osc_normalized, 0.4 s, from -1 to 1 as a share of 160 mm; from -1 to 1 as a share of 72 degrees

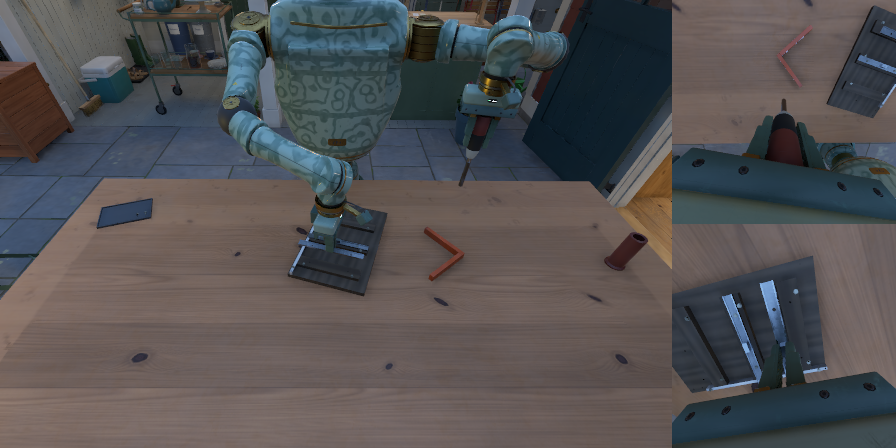R 549 -14 82, 0 0 -100, 96 -29 0, 7. L 409 326 299, 0 0 -100, -22 -97 0, 32. Base. Camera 1105 -4 690, -72 0 -69, -1 100 1

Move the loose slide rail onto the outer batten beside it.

[0.110, -0.035, -0.173, -0.006, -0.002, 0.001, 1.00, 0.000, 0.000, 0.000, 0.000, 0.000, 0.000, 0.61, 0.000, 0.000, 0.000]
